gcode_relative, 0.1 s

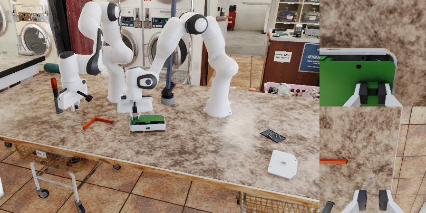R 620 -321 202, 0 0 -100, 100 -2 0, 17. L 421 -71 81, 23 11 -97, 38 -92 -1, 13. Camera 1658 477 808, -85 -28 -44, -31 95 0

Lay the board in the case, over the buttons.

T2 G91 G1 X-0.4 Y-0.4 Z-1.9 A0.0 B0.0 C0.0 S0.0
